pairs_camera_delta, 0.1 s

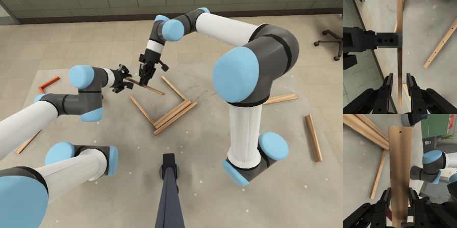R -135 -161 800, -35 90 26, -29 16 -94, 37. L -218 -170 796, 29 -17 94, -35 90 27, 30. Camera 844, 0 -45 -89

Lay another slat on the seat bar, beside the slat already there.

R: position x=+0 y=+0 z=+0 grip=-10 | L: position x=-7 y=+3 z=-25
